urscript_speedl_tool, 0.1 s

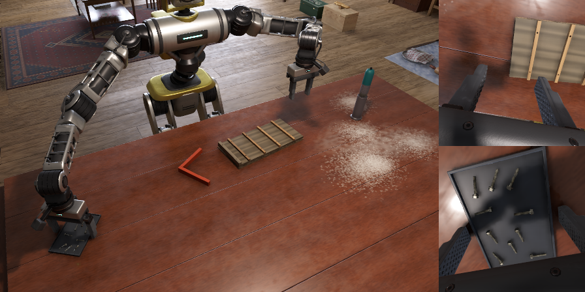R -437 865 625, 0 100 0, -99 0 16, 110. L 297 698 1117, 0 100 0, -90 0 -43, 60. Base. Camera 880, 0 65 76, 100 1 0

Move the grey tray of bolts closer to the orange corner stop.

speedl(in_tool([0.000, 0.000, 0.000, 0.01, -0.01, 0.03]), a=5) # right
rq_move(51) # right
speedl(in_tool([0.000, 0.000, 0.000, 0.00, 0.00, 0.00]), a=5) # left
rq_move(116) # left
set_base([0.000, 0.000, 0.00])
